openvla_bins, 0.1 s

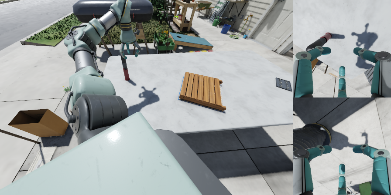R 534 290 174, 0 64 77, 56 64 -53, 60, tips 0 -38 140, 33 19 140, -33 19 139. L -110 -287 661, 2 64 76, 98 13 -13, 65, tips 0 40 142, 35 -20 142, -35 -20 142. Base. Head 56 50. Camera 1352, 0 -63 -77

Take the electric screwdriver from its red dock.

128 128 128 128 128 128 108 128 128 128 128 128 128 128 128 128 115 117 133 128 138 140 116 128 128 128 128 128 128 128 128 128 128 128 128 128 128
